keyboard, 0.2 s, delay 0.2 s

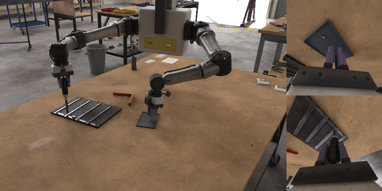R -385 522 1209, 3 100 -7, -87 0 -49, 27. L 57 665 1185, -12 99 -8, 52 0 -85, 10. Base. Camera 705, 1 43 90, 100 -2 0

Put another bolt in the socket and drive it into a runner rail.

R> f3 x27
